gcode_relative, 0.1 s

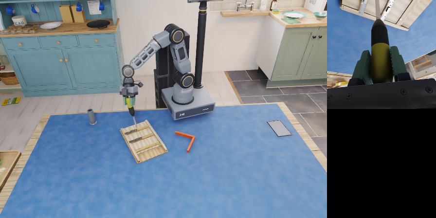R 181 -387 253, 33 -13 -94, 68 72 14, 32. Base. Camera 1340 -518 1085, -76 22 -61, 30 95 -3

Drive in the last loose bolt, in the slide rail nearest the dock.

G91 G1 X-0.8 Y3.8 Z-3.1 A-1.5 B1.4 C0.0 S0.3
